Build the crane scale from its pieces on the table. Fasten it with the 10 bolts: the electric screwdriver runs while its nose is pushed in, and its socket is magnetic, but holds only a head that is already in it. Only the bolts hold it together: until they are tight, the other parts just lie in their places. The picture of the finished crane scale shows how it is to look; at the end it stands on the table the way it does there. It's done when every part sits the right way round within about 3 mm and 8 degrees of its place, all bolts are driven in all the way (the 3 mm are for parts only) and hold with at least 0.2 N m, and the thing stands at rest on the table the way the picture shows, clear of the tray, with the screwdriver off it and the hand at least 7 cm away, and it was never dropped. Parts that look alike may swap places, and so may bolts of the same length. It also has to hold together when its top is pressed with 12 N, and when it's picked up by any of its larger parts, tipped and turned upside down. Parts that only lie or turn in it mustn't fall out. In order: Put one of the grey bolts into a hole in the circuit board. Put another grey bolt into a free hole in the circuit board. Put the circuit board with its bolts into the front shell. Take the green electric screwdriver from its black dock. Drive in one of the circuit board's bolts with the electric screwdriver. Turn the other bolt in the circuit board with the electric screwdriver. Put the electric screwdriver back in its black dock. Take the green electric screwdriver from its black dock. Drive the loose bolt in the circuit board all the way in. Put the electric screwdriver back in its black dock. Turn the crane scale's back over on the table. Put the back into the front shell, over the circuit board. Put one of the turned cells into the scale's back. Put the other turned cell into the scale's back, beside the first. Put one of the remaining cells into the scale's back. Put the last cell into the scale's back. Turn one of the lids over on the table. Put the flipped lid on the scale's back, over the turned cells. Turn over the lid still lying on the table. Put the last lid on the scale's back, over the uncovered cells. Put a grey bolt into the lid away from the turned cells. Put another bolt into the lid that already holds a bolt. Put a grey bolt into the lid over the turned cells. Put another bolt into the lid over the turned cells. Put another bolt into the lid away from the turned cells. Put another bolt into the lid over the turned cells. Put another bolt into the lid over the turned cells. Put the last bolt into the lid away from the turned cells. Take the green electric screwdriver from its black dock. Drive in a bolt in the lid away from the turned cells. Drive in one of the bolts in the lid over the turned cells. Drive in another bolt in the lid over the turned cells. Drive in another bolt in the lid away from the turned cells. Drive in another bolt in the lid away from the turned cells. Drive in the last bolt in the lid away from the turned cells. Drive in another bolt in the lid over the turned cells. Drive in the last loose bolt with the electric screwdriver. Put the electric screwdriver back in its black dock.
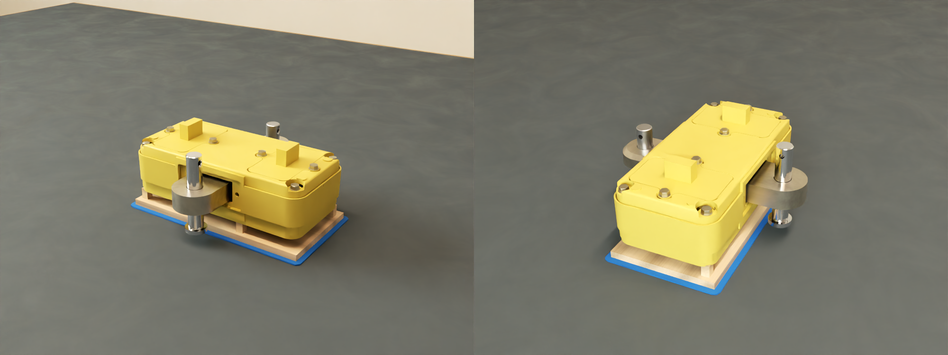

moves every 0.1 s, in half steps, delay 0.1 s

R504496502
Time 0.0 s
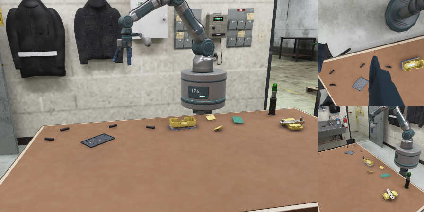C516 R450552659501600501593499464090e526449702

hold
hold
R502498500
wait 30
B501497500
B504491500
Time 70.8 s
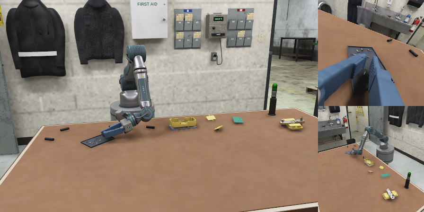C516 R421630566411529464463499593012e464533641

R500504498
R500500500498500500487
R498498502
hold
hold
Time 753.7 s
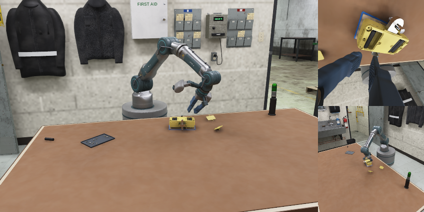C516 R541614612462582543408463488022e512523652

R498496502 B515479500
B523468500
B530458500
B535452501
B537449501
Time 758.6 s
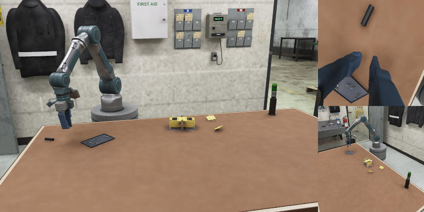C516 R373623573502600507508493599022e395505645

R443500485492522504500
R466500494494514504500
R486498499
hold
hold
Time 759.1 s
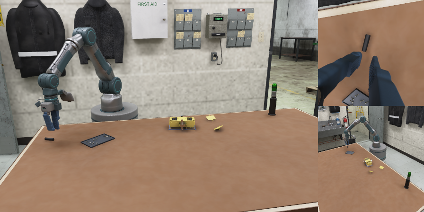C516 R360624570500600500527500596022e390507644

hold
hold
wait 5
R498502500504500498500
R496510496508500496500
R494526494514498497500
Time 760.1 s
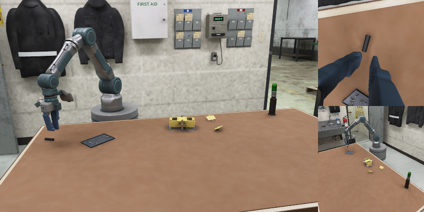C516 R359624570501600502527498596022e389508643

R494542492520496495500
R494548492518498495500
R496542496512498497500
R498530502
R500518502
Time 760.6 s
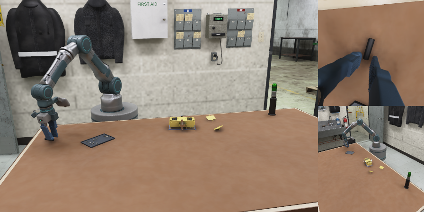C516 R358635568504599516524483596022e385518632

R500510502
R500504502
hold
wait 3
R500498500
R502502500
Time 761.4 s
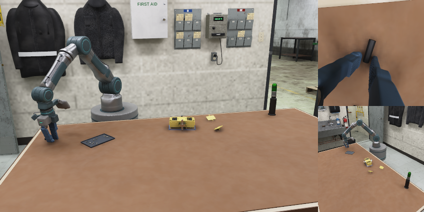C516 R358637568504599516524484596022e384519631

R502504500
hold
R502498502
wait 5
R500498500500500500494
R500498500506500498500
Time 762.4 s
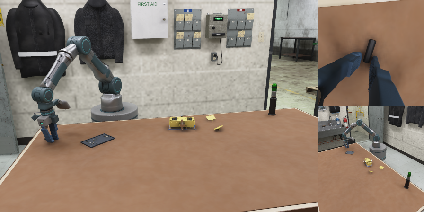C516 R358637568504599516524484596022e385519630

R500498498510500497491
R500498498514500497500
R500498498516500497493
R500498500516500497500
R502498500512500497500
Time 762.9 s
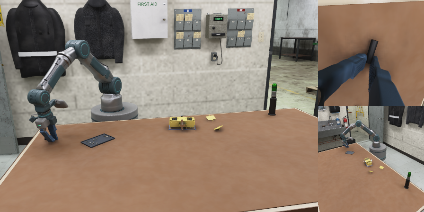C516 R358637567506596527523473593011e383524626

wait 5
R500498502
hold
hold
R500494502
R502486502
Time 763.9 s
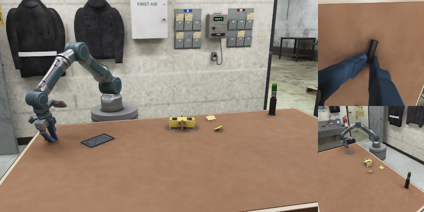C516 R358637567508595530523469592011e383527624

R502474502
R502466502
R502466500
R502474500
R502486500
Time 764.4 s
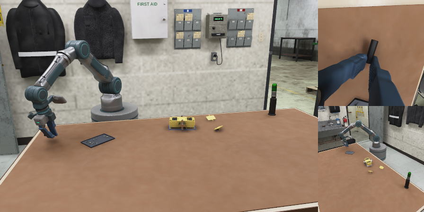C516 R358631567507595530523469592011e383524625

R500494500
hold
hold
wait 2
R500492502
R500482502
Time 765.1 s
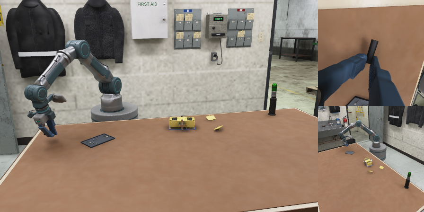C516 R358630566507595530523469592011e384524626

R500468504
R502454504
R502450504
R502458502
R500474502
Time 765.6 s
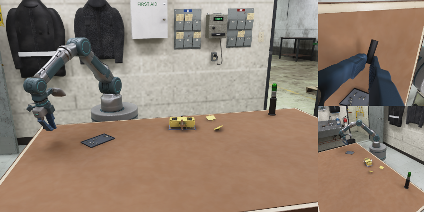C516 R358620567507595530523469592011e385521629

R500488500
hold
R502498502
hold
hold
B498504500
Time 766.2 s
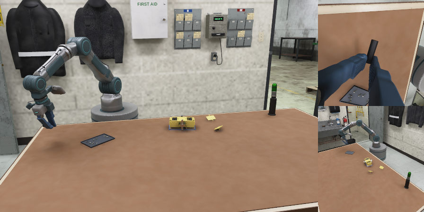C516 R358619567507595530523469592011e385520629

B492514500
B484527499
B476539499
B472547499
B470551499
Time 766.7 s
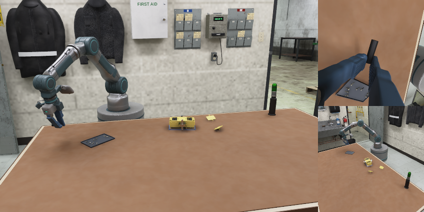C516 R372618569508595530523469592011e396520631

B471549499
B475543499
B481532500
B488519500
hold
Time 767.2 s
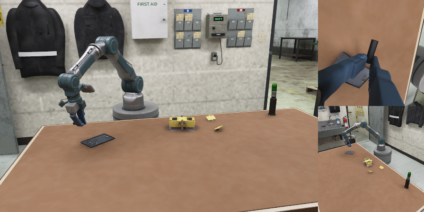C516 R397618573507595530524469592011e422520636

hold
hold
hold
hold
hold
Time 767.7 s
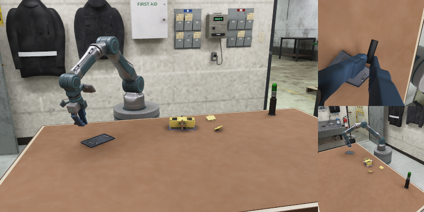C516 R397619574508595530524469592011e424520636

hold
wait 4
R500492502
R500482502
R504468504500498500500
R518454507500494498500
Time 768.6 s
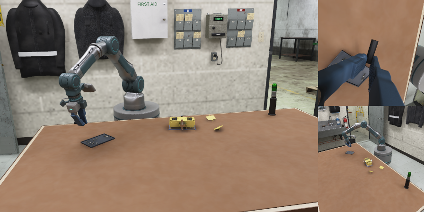C516 R397617574508595530524469592011e424520637

R537450512502488498500
R559460517504480496500
R577474522504472494500
R593486525506466492500
R603494527506464492500
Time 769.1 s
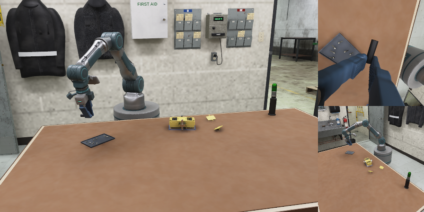C516 R408608577506594533509467594011e431514641

R605498529507462490500
R603498529507462490500
R601498529507464490500
R599498529507464490500
R599500527507464490500
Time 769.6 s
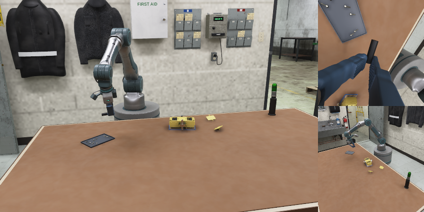C516 R435607584500592539475462589011e444509645

R603502527506464492500
R603498527508464492500
R603492527508464492500
R599492529508464490500
R597494531508466490500
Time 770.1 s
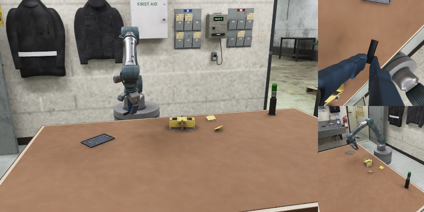C516 R461607591491589544445459573011e457507647

R597494531508466490500
R599494527508464492500
R599496527508464492500
R599498527508464492500
R599496531510466493500
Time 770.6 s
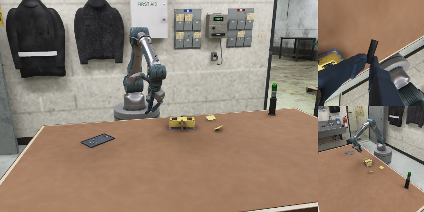C516 R487606598482587546422458547011e471508648

R601494531510466493500
R599498531510466493500
R597502529510464495500
R599500531512464495500
R597502531510466495500
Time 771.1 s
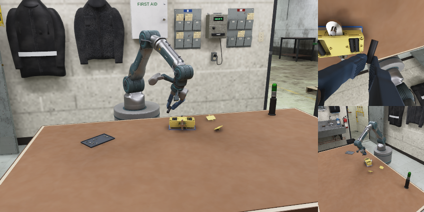C516 R513606605471583547410460515011e486514648

R587508528510470495500
R573516522508474494500
R551528515506482494500
R532534510502490496500
R512530505
